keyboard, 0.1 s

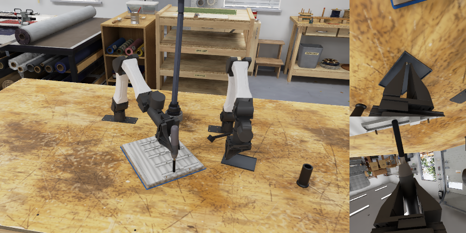R 13 658 914, 53 29 -80, 84 0 55, 31. L 250 771 1013, 0 100 0, -7 0 100, 10. Camera 798, 1 49 87, 100 -2 0

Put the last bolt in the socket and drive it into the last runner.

R> x4 L> r1 e6 x2
